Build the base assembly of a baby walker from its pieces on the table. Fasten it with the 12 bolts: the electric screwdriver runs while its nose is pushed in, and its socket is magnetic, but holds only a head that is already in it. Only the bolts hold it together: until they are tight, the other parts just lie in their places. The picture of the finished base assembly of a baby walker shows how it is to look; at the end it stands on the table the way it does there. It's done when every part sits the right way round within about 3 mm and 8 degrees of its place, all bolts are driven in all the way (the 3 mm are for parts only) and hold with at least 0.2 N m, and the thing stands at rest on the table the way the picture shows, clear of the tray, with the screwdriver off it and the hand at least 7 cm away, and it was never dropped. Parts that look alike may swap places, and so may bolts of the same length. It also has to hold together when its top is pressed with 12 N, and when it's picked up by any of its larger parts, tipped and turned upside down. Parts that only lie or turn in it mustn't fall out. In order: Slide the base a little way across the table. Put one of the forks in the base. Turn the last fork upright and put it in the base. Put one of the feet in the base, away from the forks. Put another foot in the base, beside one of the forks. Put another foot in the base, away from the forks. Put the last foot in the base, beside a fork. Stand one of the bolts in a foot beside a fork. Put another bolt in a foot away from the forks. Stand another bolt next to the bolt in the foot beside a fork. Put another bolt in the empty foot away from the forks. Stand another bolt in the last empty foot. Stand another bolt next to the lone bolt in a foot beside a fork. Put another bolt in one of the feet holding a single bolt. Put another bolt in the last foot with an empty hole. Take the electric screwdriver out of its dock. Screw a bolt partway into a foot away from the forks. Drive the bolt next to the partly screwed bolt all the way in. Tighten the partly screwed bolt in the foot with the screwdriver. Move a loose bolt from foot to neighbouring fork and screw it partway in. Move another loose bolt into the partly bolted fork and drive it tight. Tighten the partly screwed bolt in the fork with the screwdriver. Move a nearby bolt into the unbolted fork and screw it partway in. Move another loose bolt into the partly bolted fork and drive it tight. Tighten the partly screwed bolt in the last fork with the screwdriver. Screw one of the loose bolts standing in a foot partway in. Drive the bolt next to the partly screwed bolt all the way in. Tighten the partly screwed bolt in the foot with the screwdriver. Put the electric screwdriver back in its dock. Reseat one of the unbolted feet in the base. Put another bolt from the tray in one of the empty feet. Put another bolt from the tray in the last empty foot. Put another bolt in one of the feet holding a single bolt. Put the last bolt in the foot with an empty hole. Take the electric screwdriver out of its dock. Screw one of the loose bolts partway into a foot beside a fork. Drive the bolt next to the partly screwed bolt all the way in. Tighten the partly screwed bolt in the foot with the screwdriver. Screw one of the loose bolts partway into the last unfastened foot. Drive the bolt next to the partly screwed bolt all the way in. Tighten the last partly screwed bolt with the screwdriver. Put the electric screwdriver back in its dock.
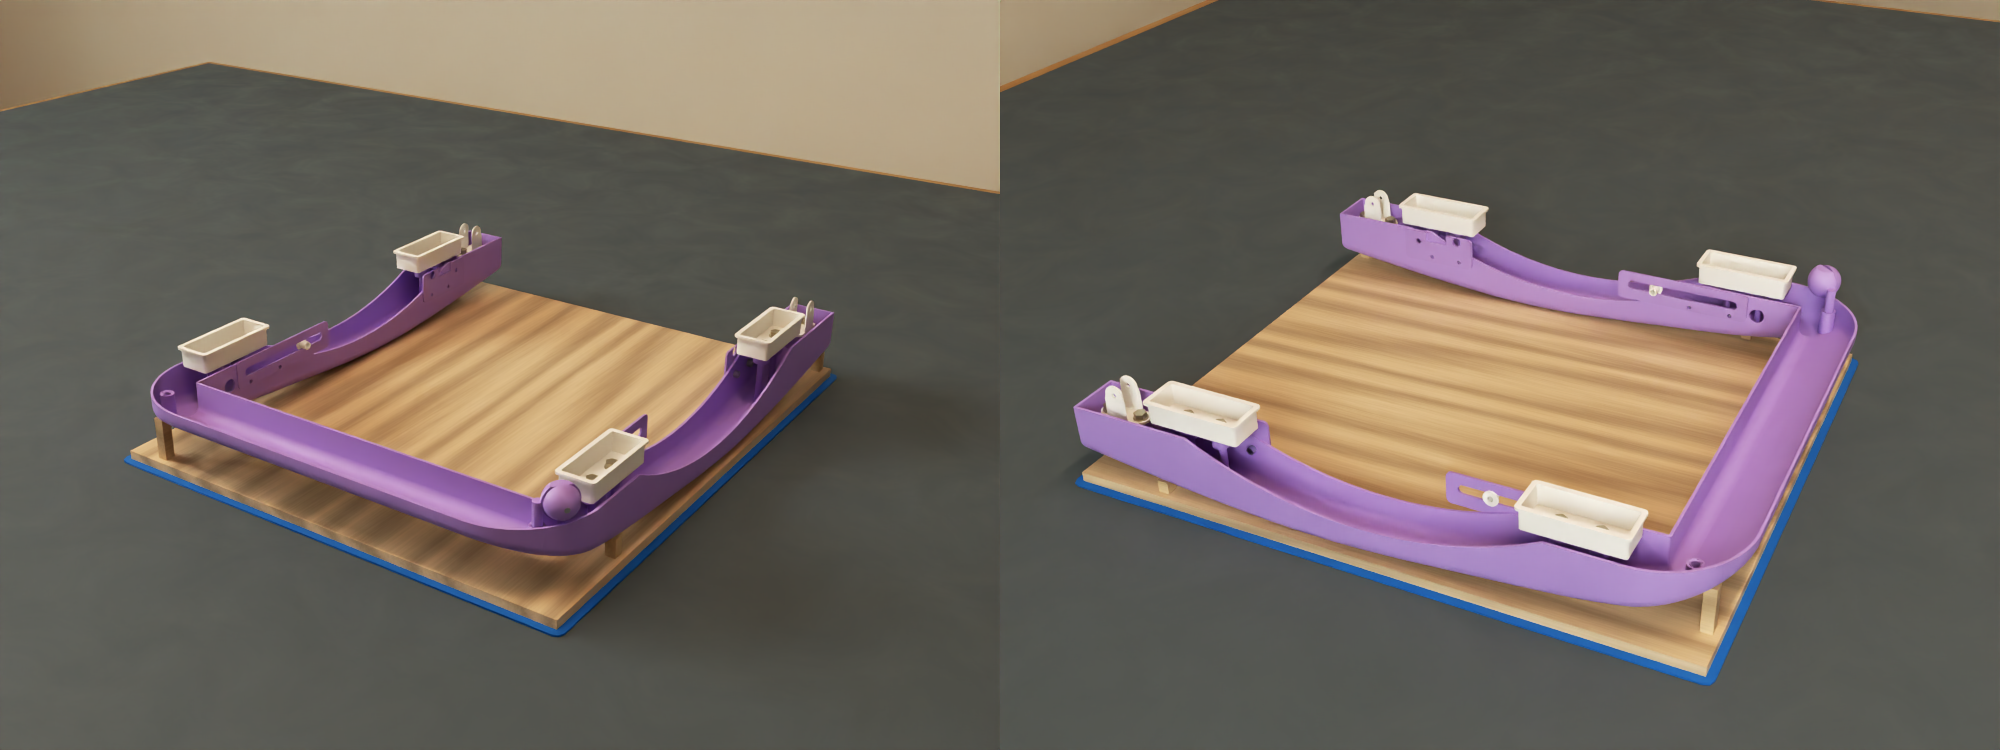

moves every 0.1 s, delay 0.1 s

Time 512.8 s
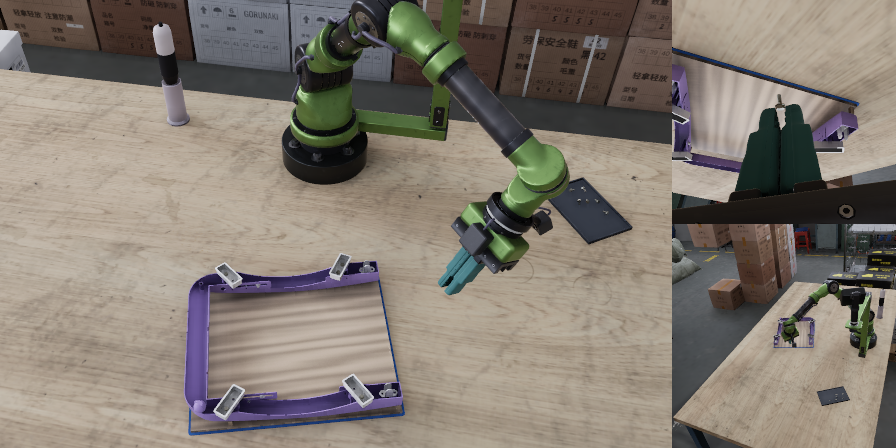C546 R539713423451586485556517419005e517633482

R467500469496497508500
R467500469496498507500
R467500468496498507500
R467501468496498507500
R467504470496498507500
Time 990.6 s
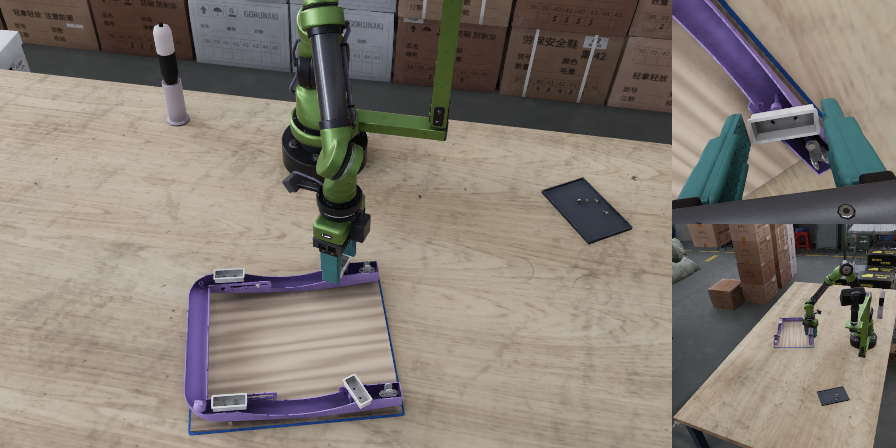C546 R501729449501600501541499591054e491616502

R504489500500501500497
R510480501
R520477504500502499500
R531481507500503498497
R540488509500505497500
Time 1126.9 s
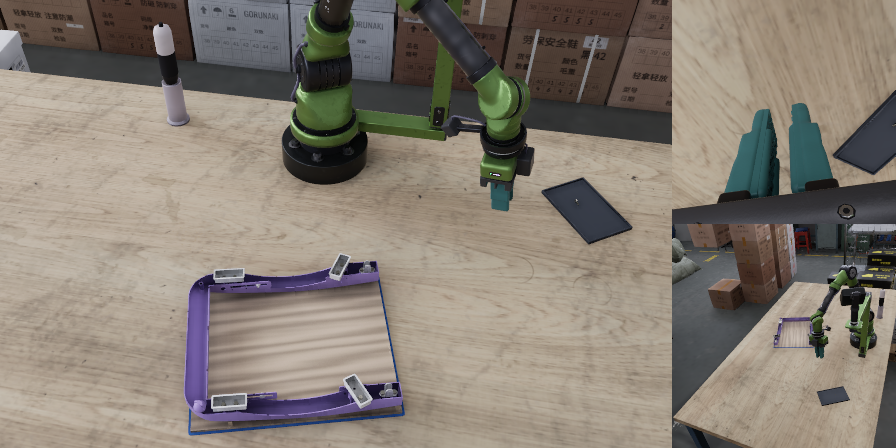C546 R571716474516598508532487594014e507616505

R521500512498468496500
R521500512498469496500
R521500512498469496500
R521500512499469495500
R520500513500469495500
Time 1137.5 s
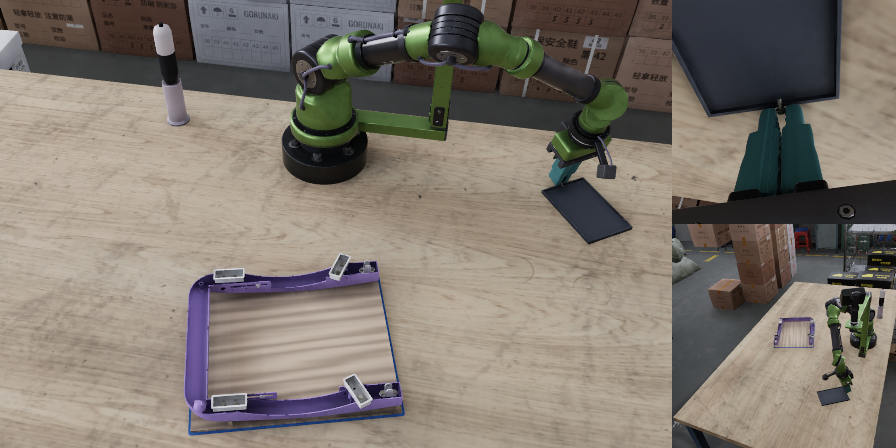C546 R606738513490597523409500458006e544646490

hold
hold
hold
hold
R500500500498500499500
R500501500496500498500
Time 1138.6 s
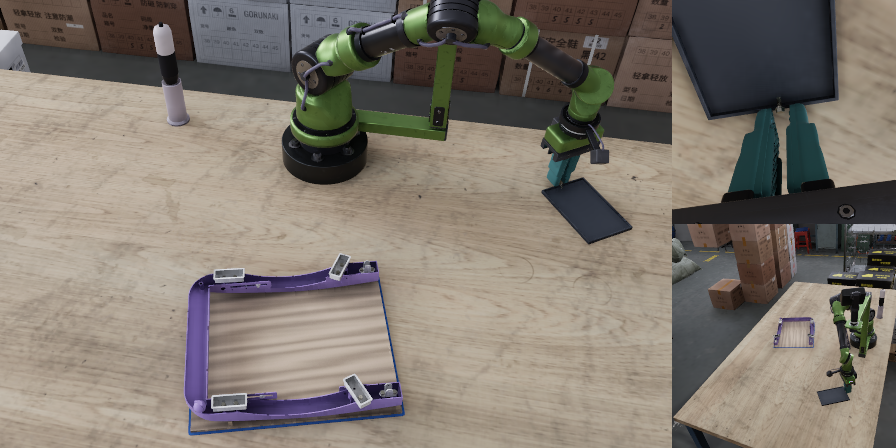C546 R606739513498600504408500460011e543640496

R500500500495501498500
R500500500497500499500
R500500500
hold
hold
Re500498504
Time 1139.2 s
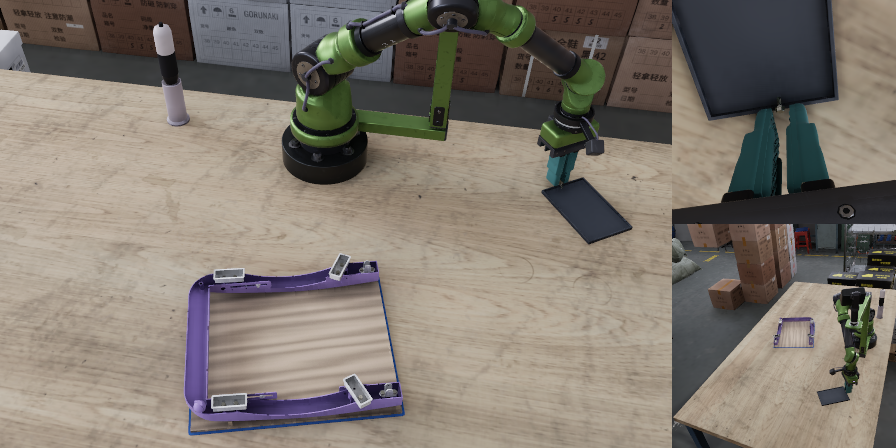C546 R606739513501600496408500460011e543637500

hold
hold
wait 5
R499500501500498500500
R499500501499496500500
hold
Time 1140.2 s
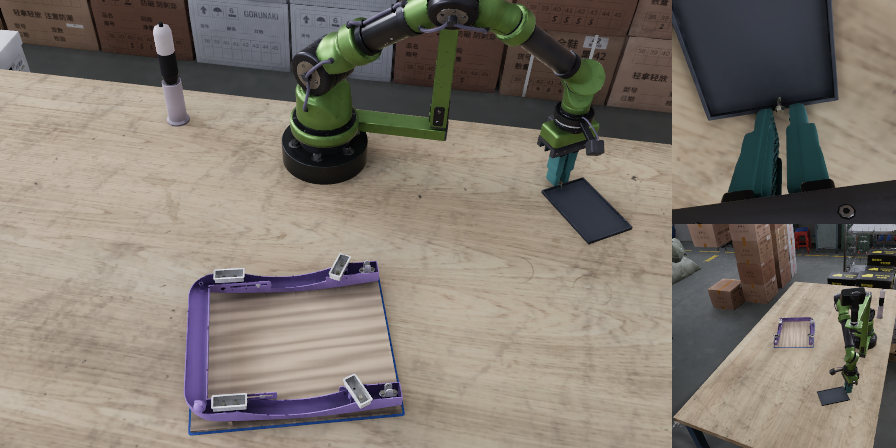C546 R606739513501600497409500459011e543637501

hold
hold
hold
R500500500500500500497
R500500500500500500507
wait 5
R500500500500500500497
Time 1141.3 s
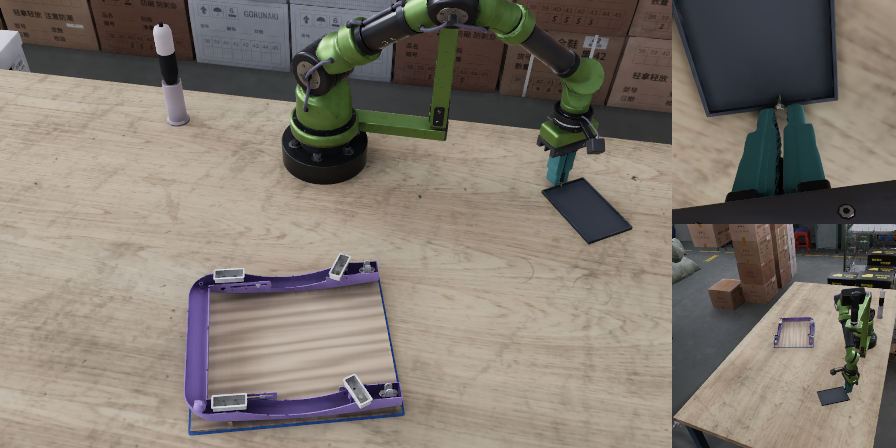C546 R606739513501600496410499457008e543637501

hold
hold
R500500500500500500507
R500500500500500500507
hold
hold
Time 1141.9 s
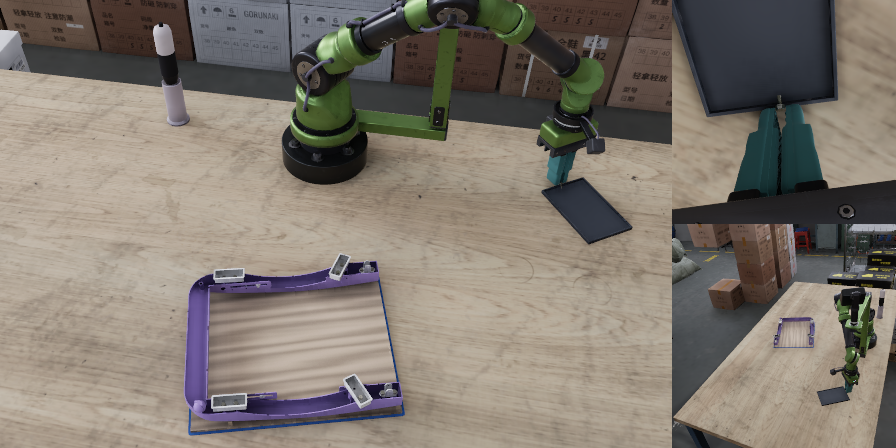C546 R606739513501600496410499457006e543637501

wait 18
R500499500
R500497500
R499490498501502500500e494499493
R496481495501505500500e487497487
R491472489502511500500e480491487
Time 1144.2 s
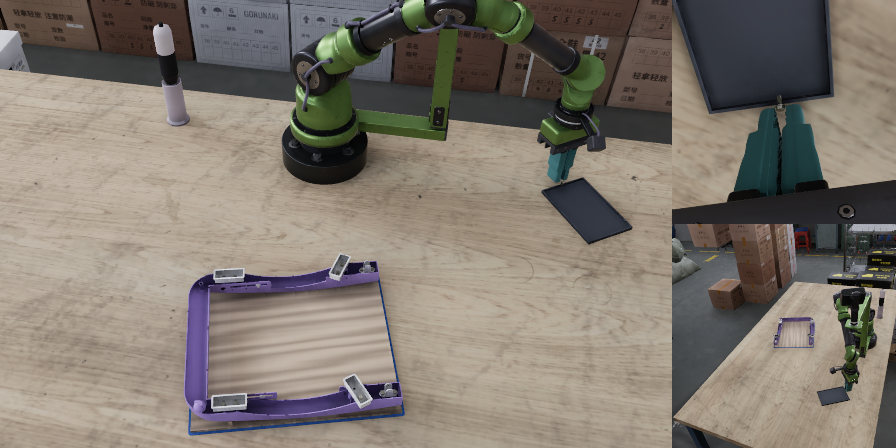C546 R605736513501600497409500459006e542636500

R486466483503518500500
R481464477505524500500
R478465473506528500500
R476470471506530499500
R476479471505531498500
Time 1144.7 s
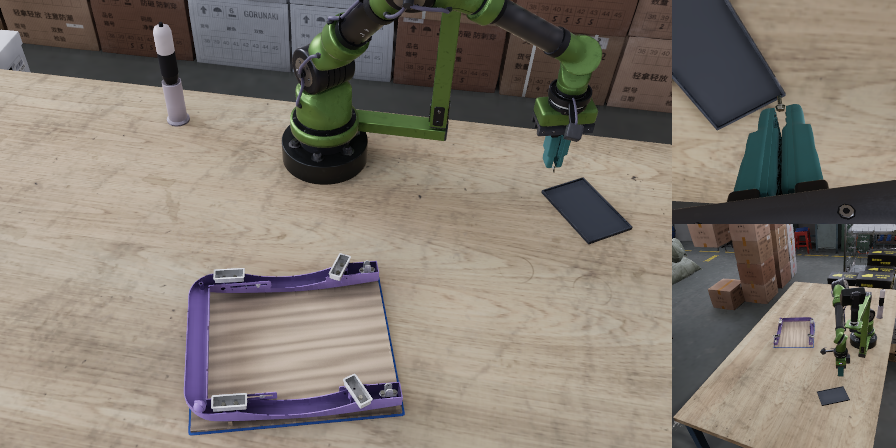C546 R596718502502600504400502499006e527627496

R476488471505531498500
R476495470505531497500e475488507
R475499469505531496500
R475500469504532496500
R476500470503532496500
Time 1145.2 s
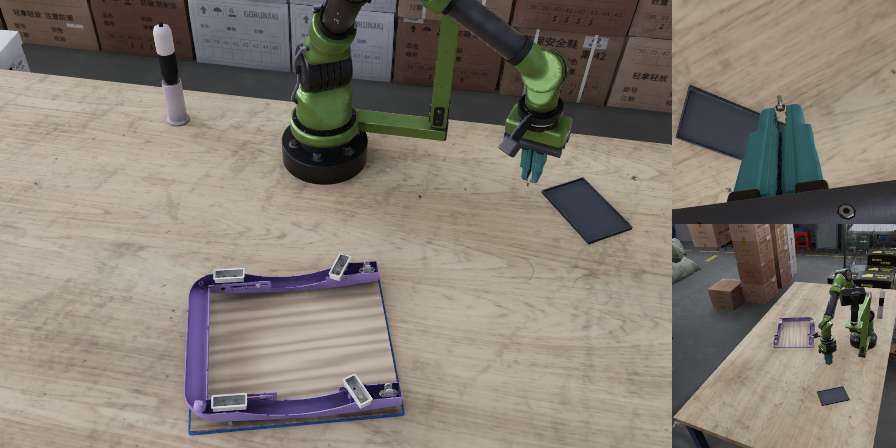C546 R583713485513599509417506556006e511619499

R476500470502531495500
R475500470502531495500
R475500470502531495500
R476500470501531494500
R476500470500531494500
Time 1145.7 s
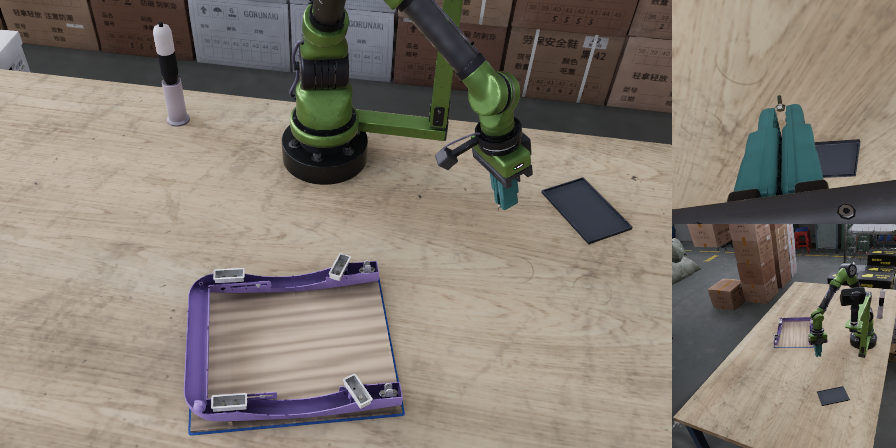C546 R569713469526597501464508593006e502615505

R475500470499532495500
R475500471498532495500
R476500471498532495500
R476500470497532495500
R475500470496531495500
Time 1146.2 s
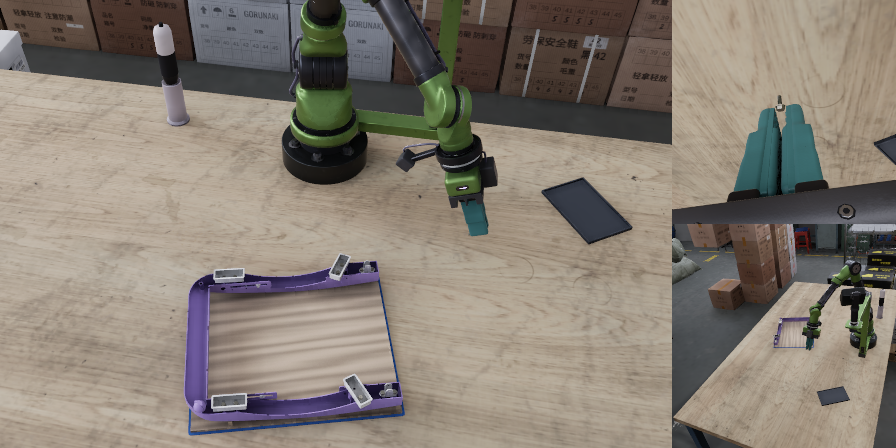C546 R556713453531593481524511596006e498613511

R475500470496531495500
R475500470496532496500
R475500470495533497500
R476499470494533497500
R476500470494532497500
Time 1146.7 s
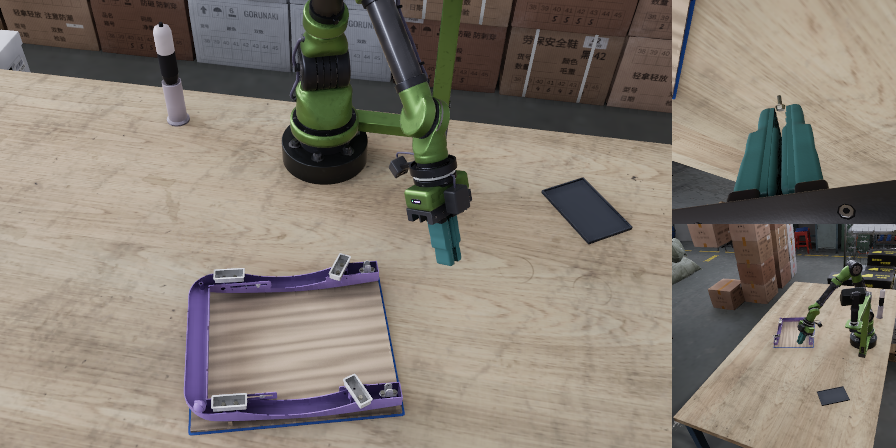C546 R542713436519589458575515565006e500613512

R475500470494532498500
R475499470494533499500
R475499470494533500500
R475499470494533500500
R475499469494533500500
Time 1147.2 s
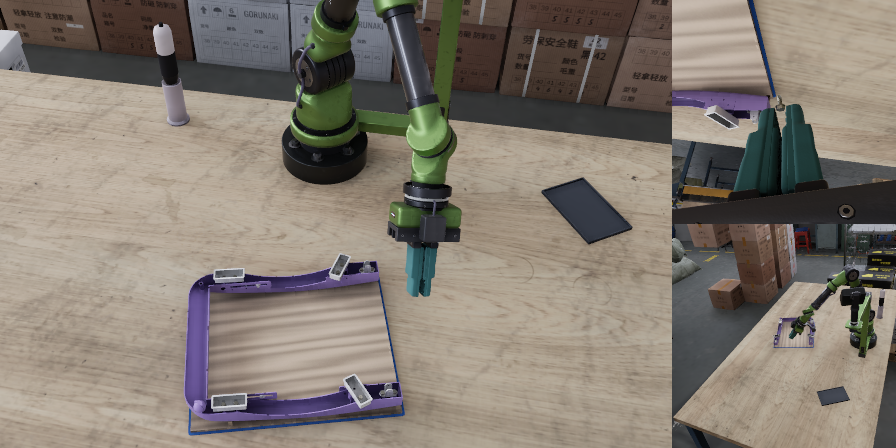C546 R529713420491583445598517509006e511615509

R475500470494533501500
R475501470494533503500
R476500470494533503500
R476501471495532503500
R476503471496532504500
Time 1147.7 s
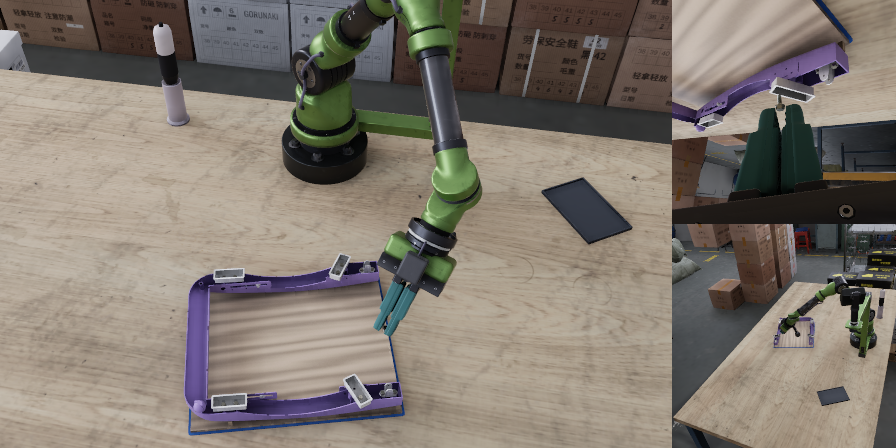C546 R515713404455576454584518448006e525626496

R478508473496529504500
R481514477497525504500
R486517483498518503500
R492518490498511502500
R496515495499505501500
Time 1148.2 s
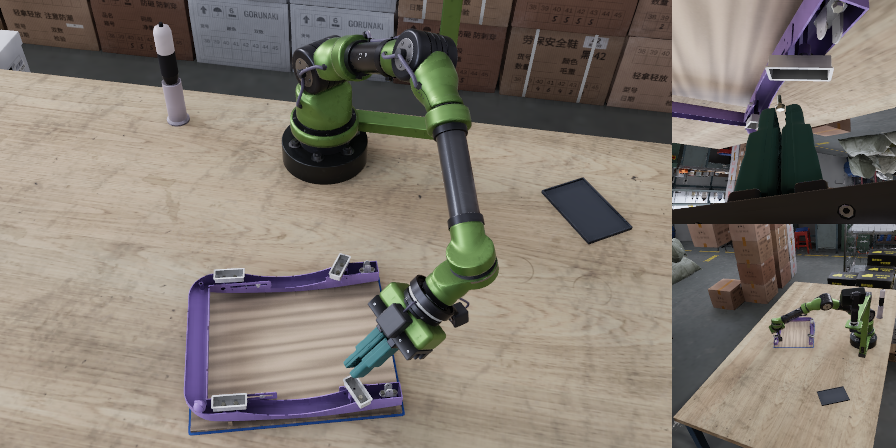C546 R505719392433571476551519416006e531648478

R499510498
R500505499
hold
hold
hold
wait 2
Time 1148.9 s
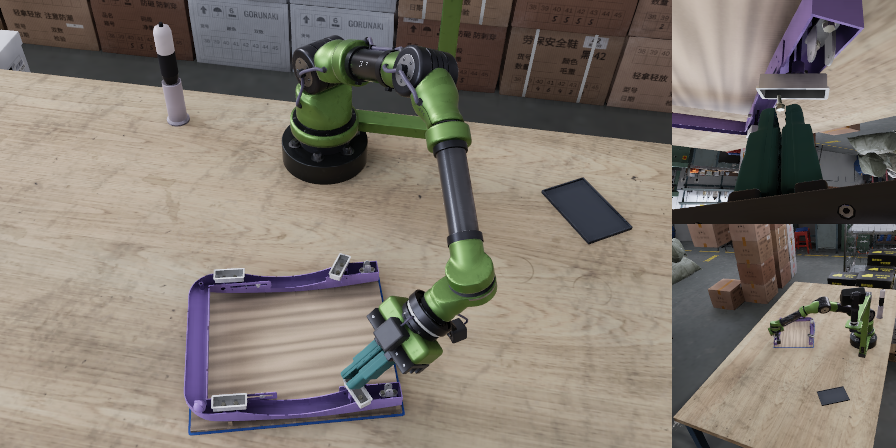C546 R504723391432570477548519415006e532653475

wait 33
R500501500500501499500
R500503499500501498500
R500505499
R500506500
R500505500
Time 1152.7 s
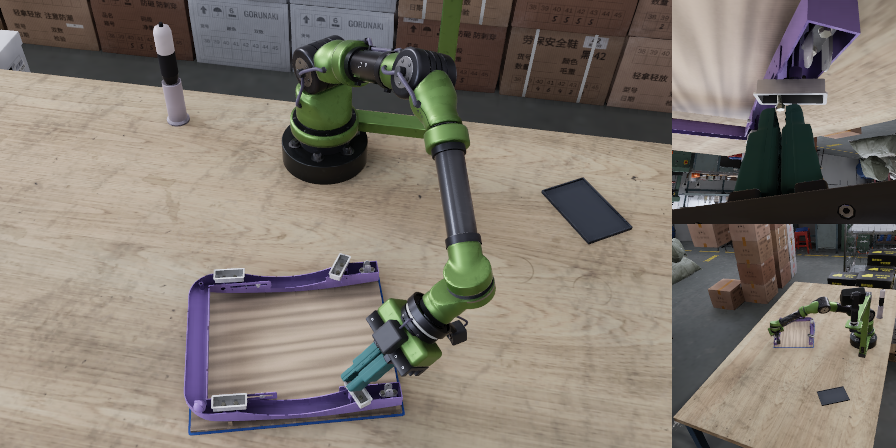C546 R504725390434571478548518414006e531653474

hold
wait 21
R500501500
R500502500
R500503500
hold
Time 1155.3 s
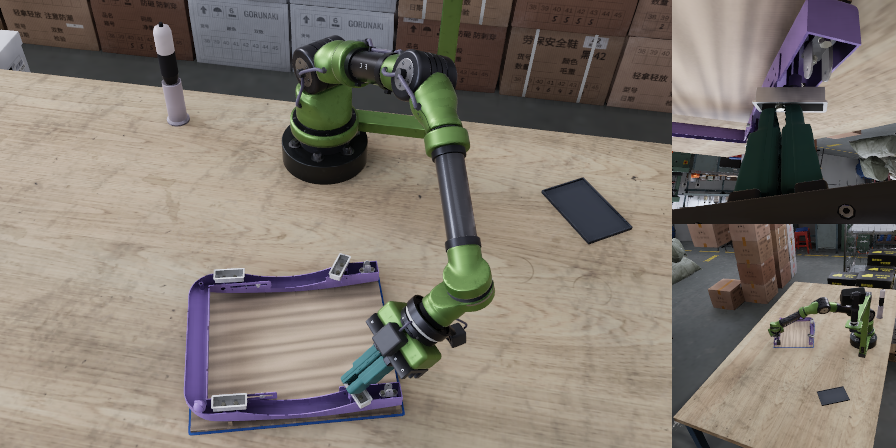C546 R504726390433571478548518414006e531654474

R500501500
hold
hold
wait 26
R500500500502499499500
R500500499504499499500
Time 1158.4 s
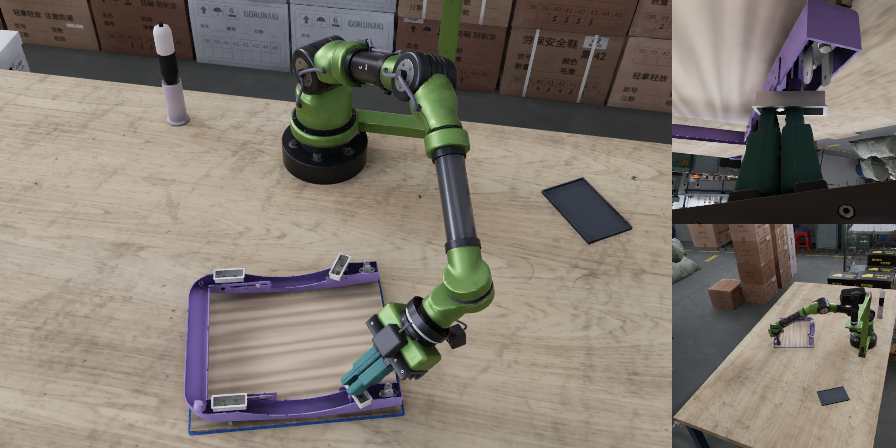C546 R504727391434571478548518414006e531654474

R499500499503499499500
hold
R500500500
R501500500500500500507
hold
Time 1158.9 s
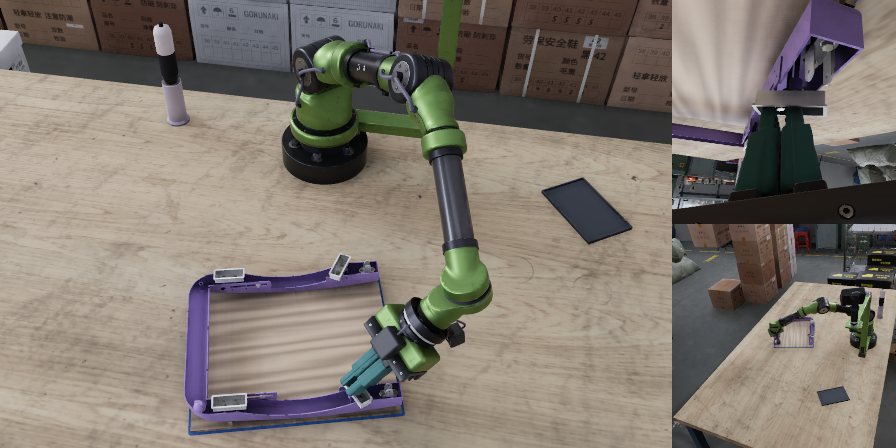C546 R504727390435573480549521416005e530655473

R500500500500500500514
R500500500500500500504
hold
hold
R500500500500500500497
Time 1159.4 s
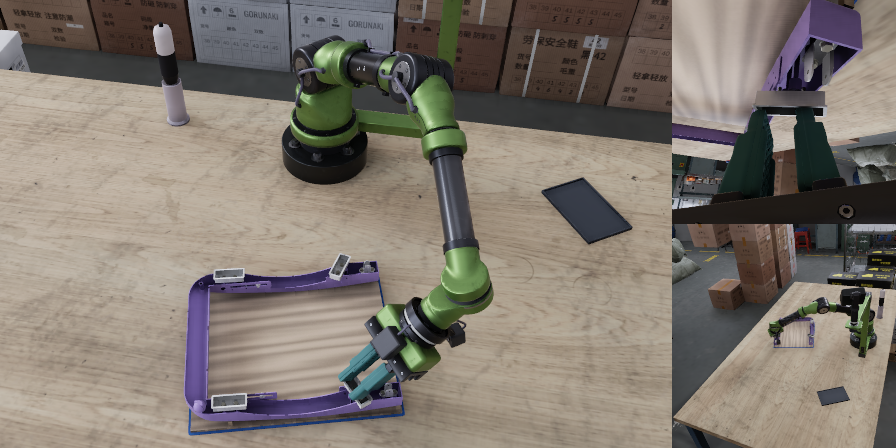C546 R504727390435573480550521416019e530655473

hold
hold
hold
R500500500500500500497
hold
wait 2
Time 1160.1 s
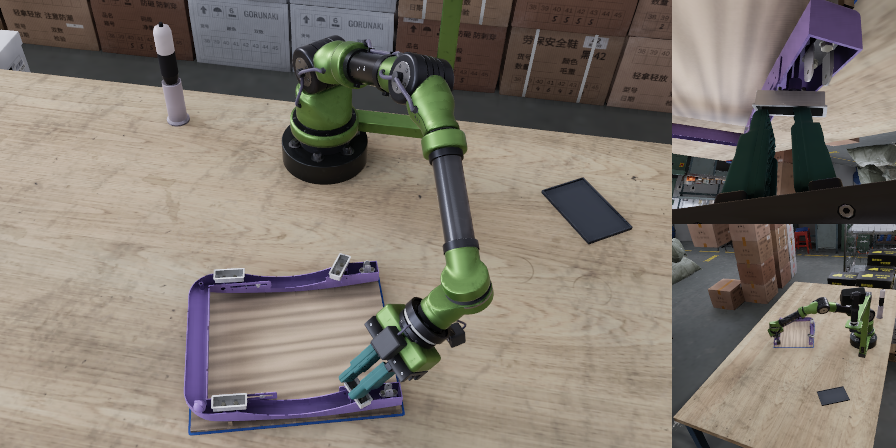C546 R504727390435573480550521416017e530655473

R500500500500500500497
hold
hold
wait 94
R500498500
R499496500500500500540
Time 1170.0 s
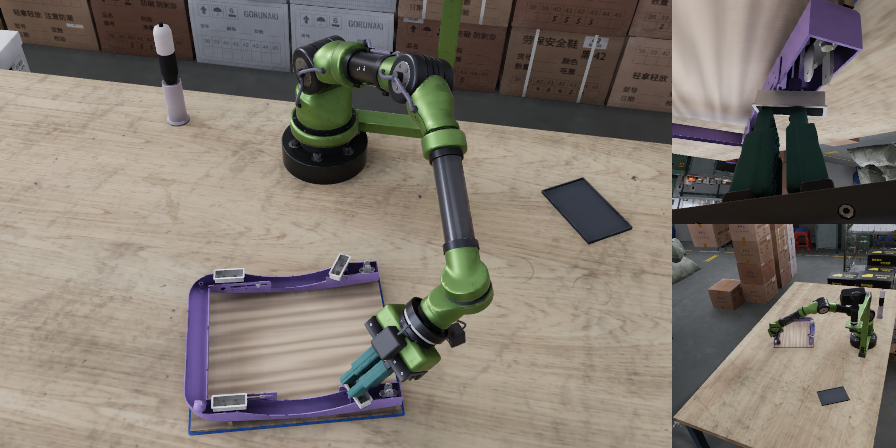C546 R504726390435573480550521416011e530655473

R497490501501501500540
R494484502501503499540
R487476504501505498540
R479471508501508497540
R471469512501512496539
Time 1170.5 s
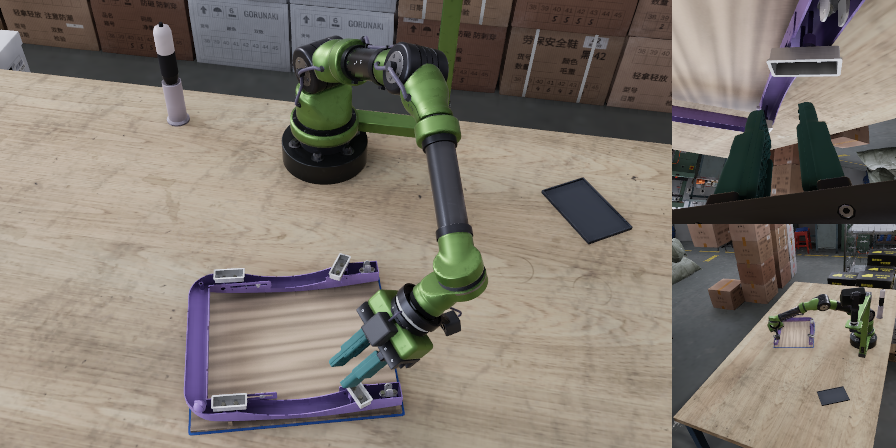C546 R500718392435575484545521413030e528651474

R465469515502515496500
R463468518502516495500
R463468520502517494500
R462468521501517494500
R463468522501517495500
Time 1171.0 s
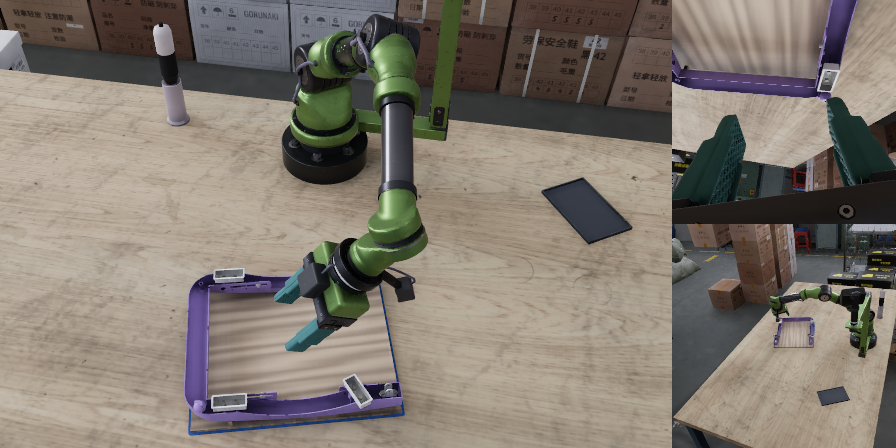C546 R481701401441581504521520404062e518642475

R464467524500518495500
R465467525500518494500
R466468526500517494500
R467469527499517495500
R467473528499517495500
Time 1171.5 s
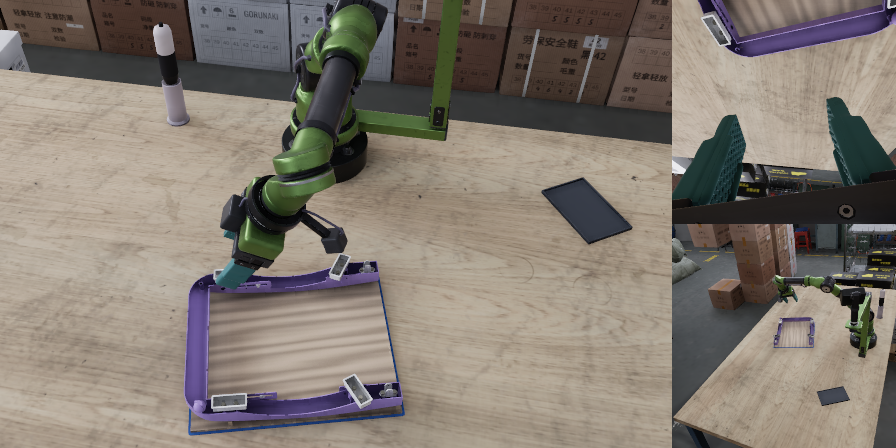C546 R462683415455587521491519402062e506634478

R468479529499517495500
R469487530498517495500
R470494531497517495500
R472498533497518495500
R473499533497518495500
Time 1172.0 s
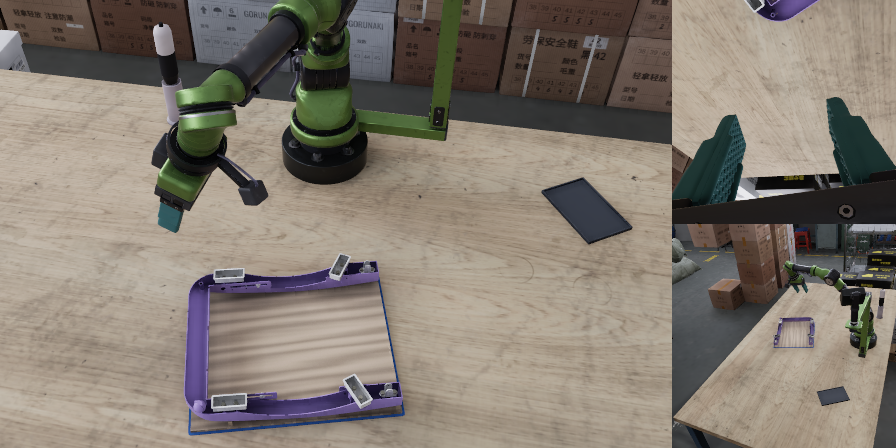C546 R445675431472592529462517409062e496628484

R474500534497517495500
R475500535496517496500
R476500536496517497500
R477500536496517497500
R478500537495518497500
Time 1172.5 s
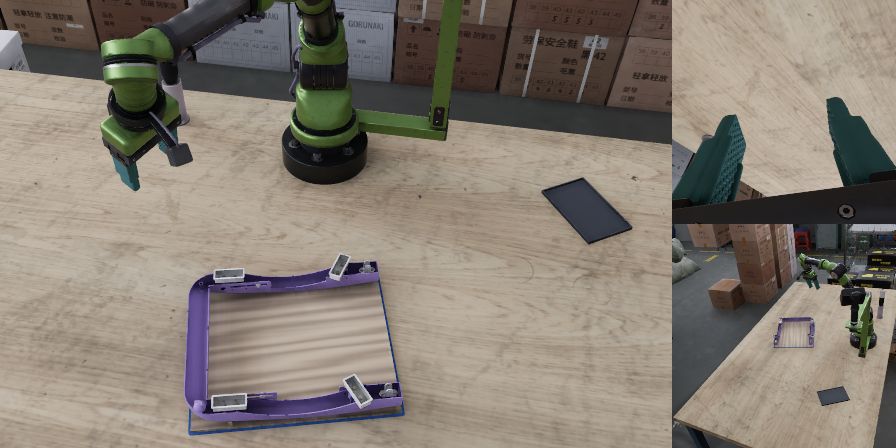C546 R432675450489595528436515425062e490622492

R479500538495518497500
R481500539495517497500
R483500539495517497500
R484500540495517498500
R485499541495518499500
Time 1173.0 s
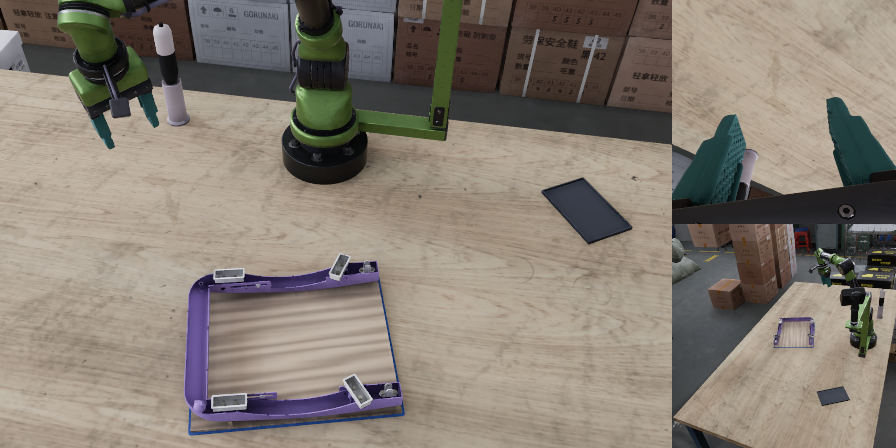C546 R421675471503598520415513449062e485617502

R486499541494518499500
R488500541494518499500
R489500541494517500500
R491499541495517501500
R492500542495518501500
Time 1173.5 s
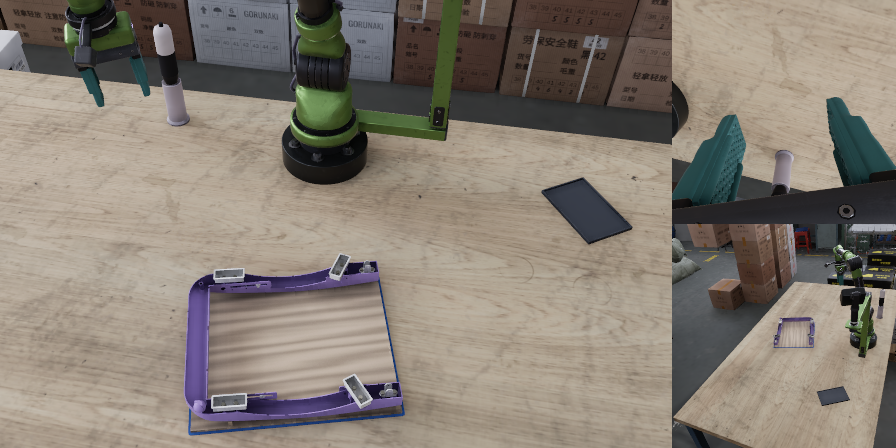C546 R415675494508599507403510478062e483613513

R494500543494518501500
R496500544494518501500
R497500544495518501500
R498500543495518502500
R500500543495518503500
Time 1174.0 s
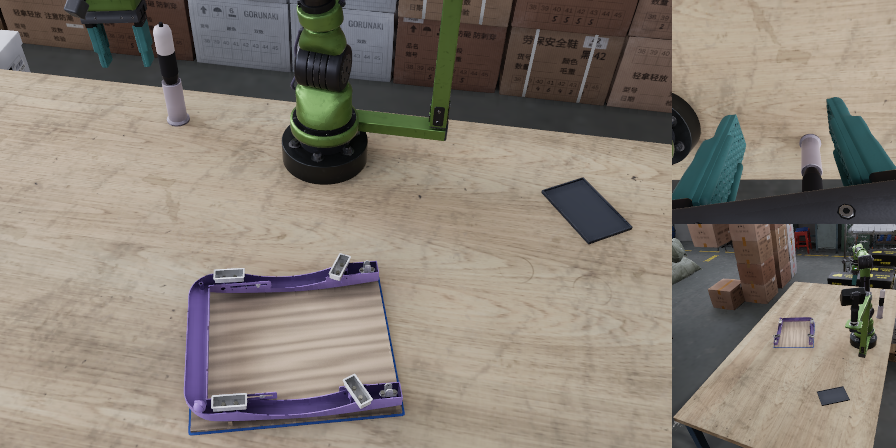C546 R412675517506600493401507511062e485610527

R502501544495518503500
R503500544496517503500
R505500543496517503500
R507500543496518503500e519505534
R508500542496518504500
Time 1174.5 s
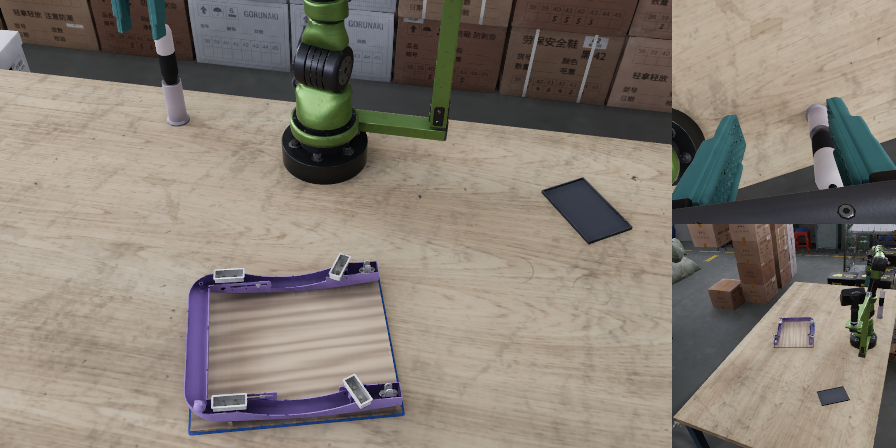C546 R414675541497599484410504543062e493610545

R510501541496518505500
R512504540497518505500
R513509539497517504500
R513515533498515503500
R511521526499512503500e516506508
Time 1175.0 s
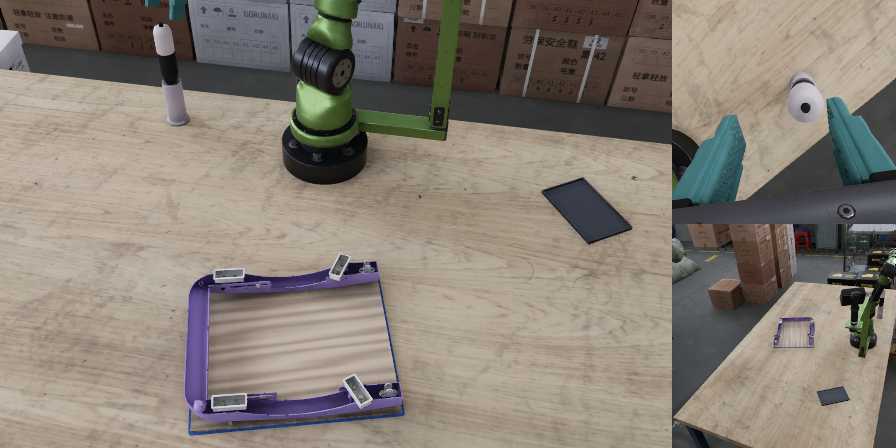C546 R420678563482596480429501570062e505614557

R508525517499508502500
R505527510499505501500
R503528505500503501500
R501529502
R500527500e494501505
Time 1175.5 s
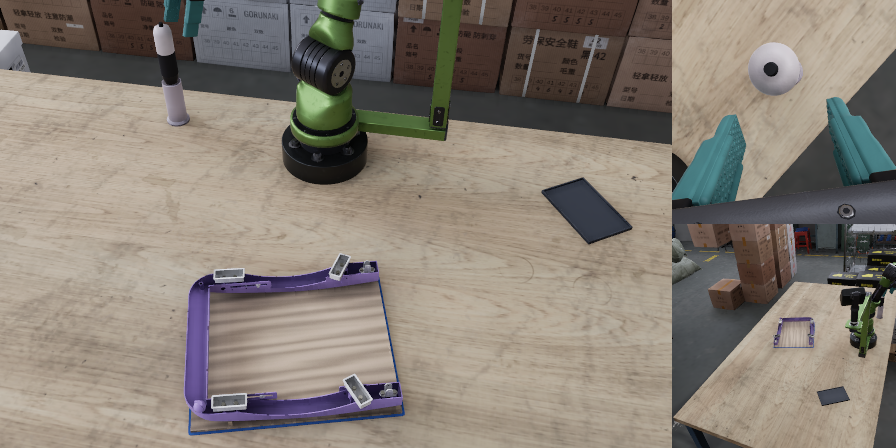C546 R424692570477595481438500578062e509616560

R500523499
R500517500
R500512500
R500507500
R500504500
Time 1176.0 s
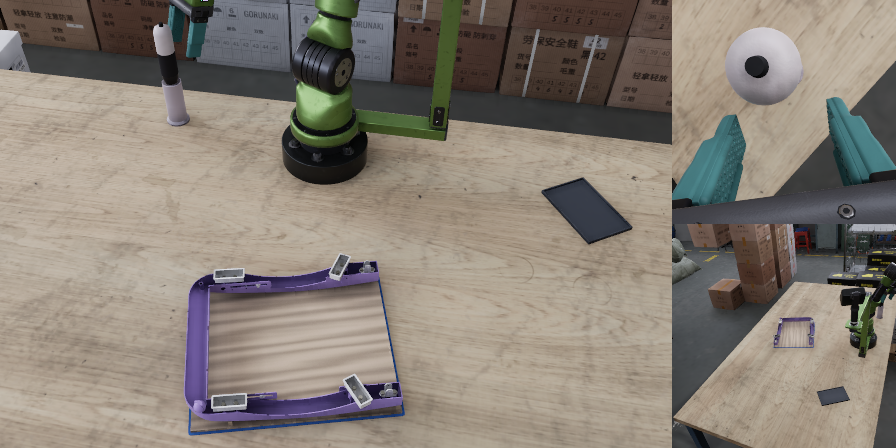C546 R424702569477595481437500578062e506616562

hold
hold
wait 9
R499500499
R496499497
R492498494
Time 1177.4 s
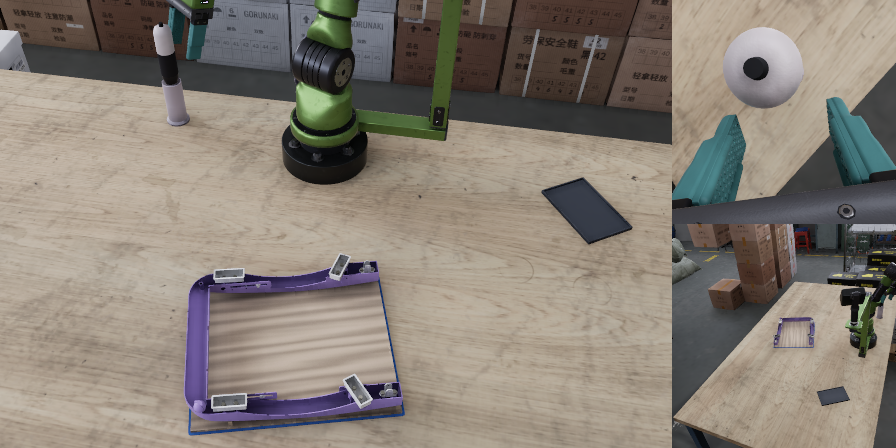C546 R424703569477596481438500578062e506616562

R487497490
R484496488
R483495488
R486496490
R492498493
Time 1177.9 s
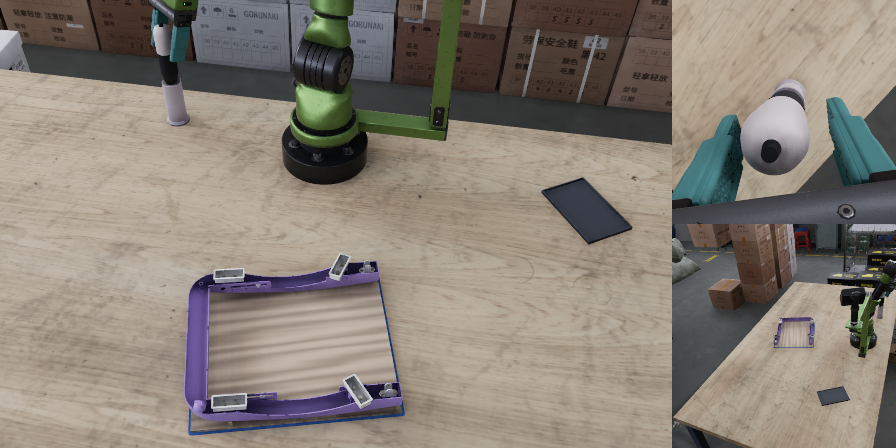C546 R416701564477596481438500578062e500615561

R496499497
R498500499500500500460
R500500500500500500460
R500500500500500500460
hold
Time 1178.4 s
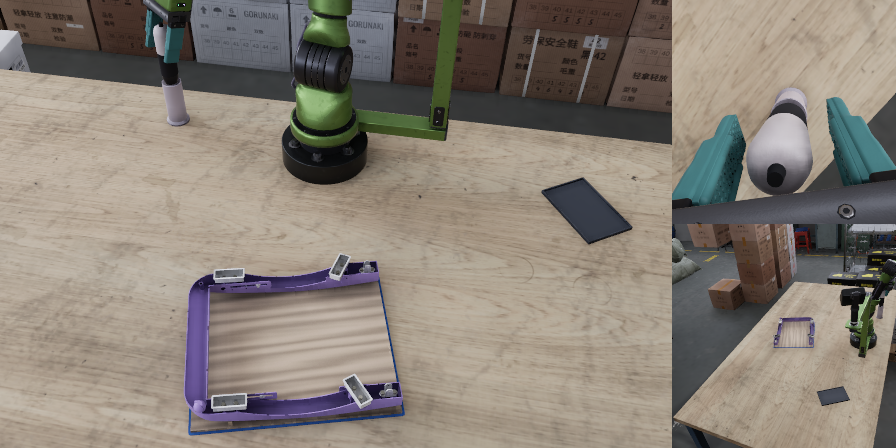C546 R414700563477596482438500578062e498614560

hold
R500500500500500500460
R500500500500500500463
hold
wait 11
Re482487454
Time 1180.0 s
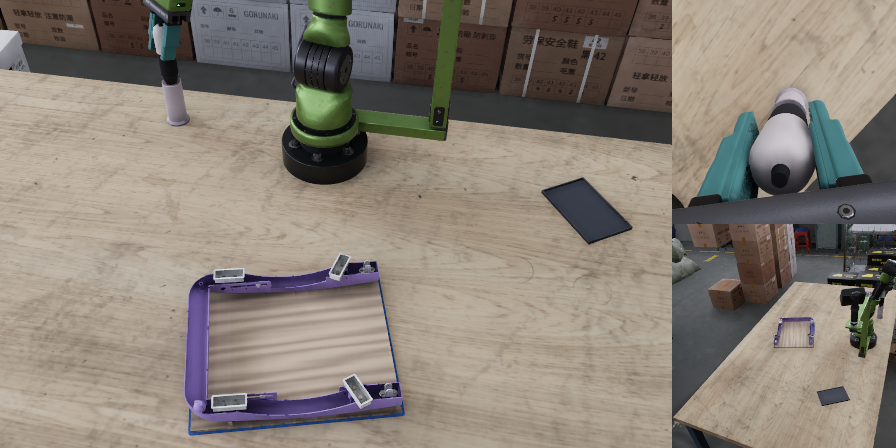C546 R414700562477596481438500578037e497614560

hold
hold
R500499500
R500497500
R500492501
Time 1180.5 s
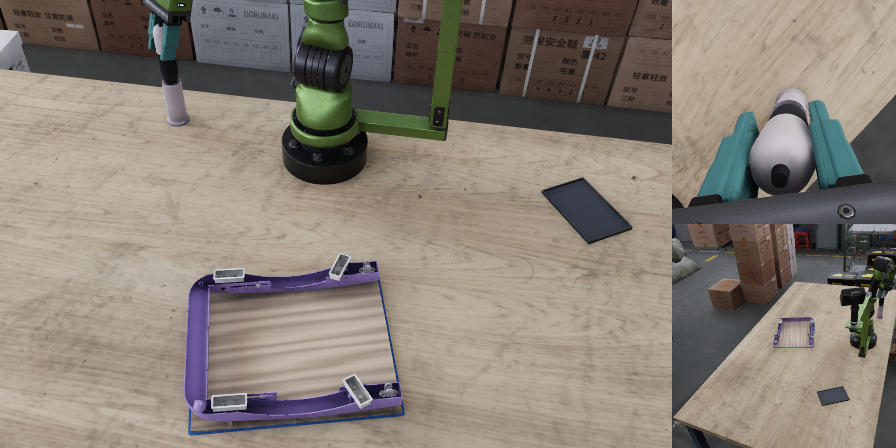C546 R414700562477595481438500578037e493611549

R500482501
R500472501
R500465501
R500462500
R499461499
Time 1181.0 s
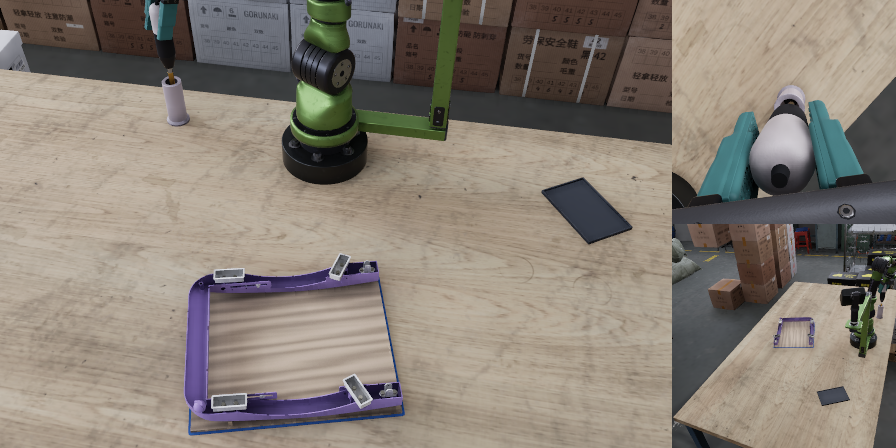C546 R414687563477596482438500578037e497611547

R498461497500499500500
R497461492500497500500
R496461485500496500500
R493465474499493500500e498500501
R491471465499491500500
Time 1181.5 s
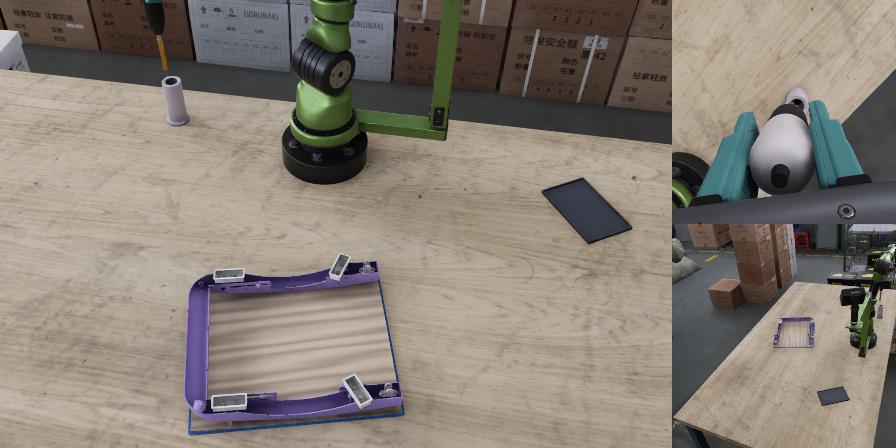C546 R413666558478596481434500575037e501611548

R492482459500490500500
R494491456500489500500
R497497455500488500500
R499499454500488500500
R501499454500488500500
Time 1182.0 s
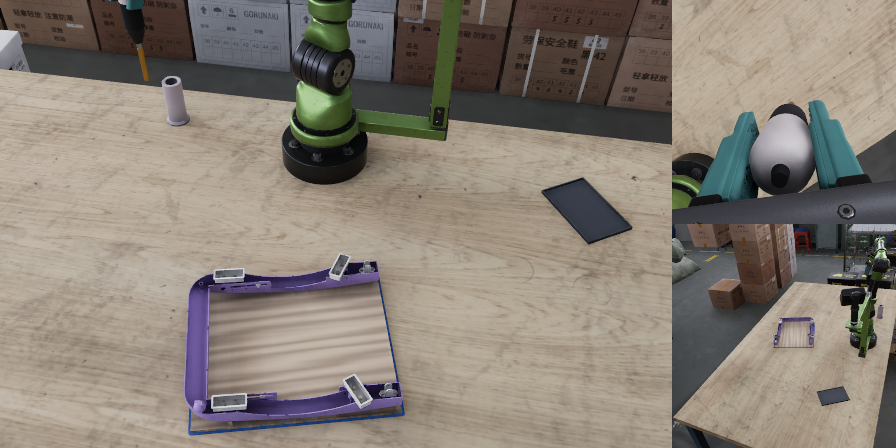C546 R410660535483596477420500560037e497611546

R504499455499488500500
R508499455499489500500
R511499455500489500500
R512498457500488500500
R514499457500488500500
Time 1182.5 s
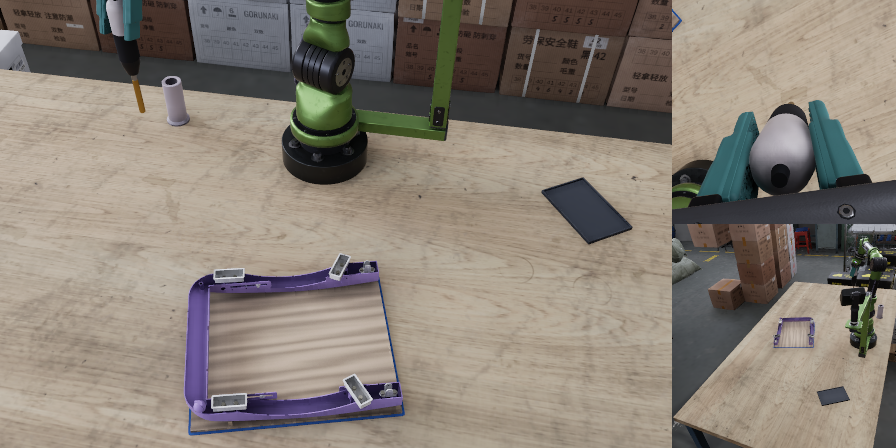C546 R413660510488596474409500541037e495610544

R517499457500488500500
R520499459500489500500
R523499460499489500500
R525499461499488500500
R527499464500488500500
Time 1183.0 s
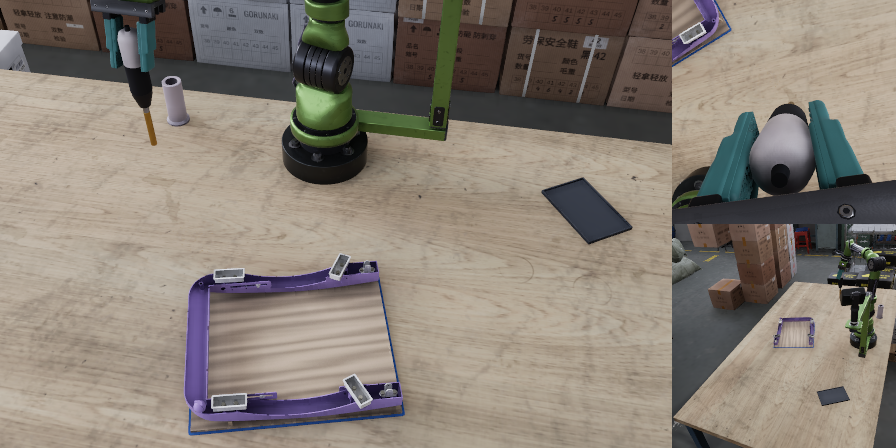C546 R424660487494596471402500520037e494610542

R529499466500489500500
R531498467500489500500
R533498468500488500500
R535499470500488500500
R536500472500488499500
